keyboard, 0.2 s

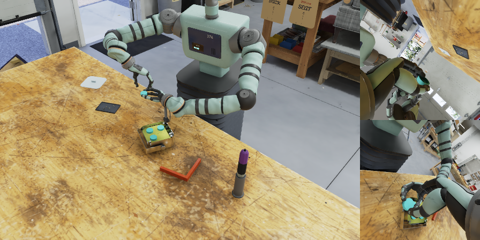R -172 796 1293, 1 100 0, 99 -1 -16, 43, tips 12 12 105, 20 67 105, 5 67 105. L -167 842 1290, -99 -6 16, -15 -9 -98, 23, tips 12 -20 104, 19 -51 104, 5 -59 105. Base. Camera 1026, 0 61 79, 100 0 0

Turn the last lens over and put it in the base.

R> f10 s1 l1 L> x14
